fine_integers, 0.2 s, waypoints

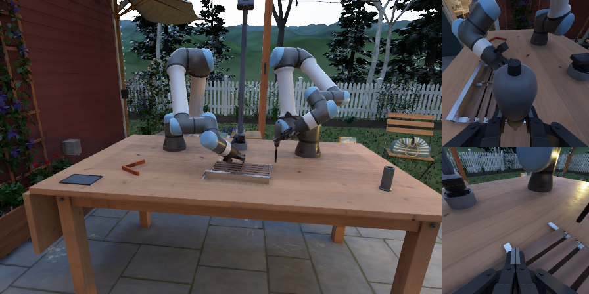R 329 23 46, -68 52 -52, 61 80 1, 0. L 345 203 165, -9 -82 -57, -99 12 -1, 29. Camera 1563 51 470, -95 -11 -28, -12 99 1
32910,2257,4630,-6803,-20316,-3949,0,34471,20292,16492,15246,-17230,8079,2864

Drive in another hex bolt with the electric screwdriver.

32806,2263,4284,-6833,-20361,-3888,29,34795,22560,18165,15192,-17238,7989,0
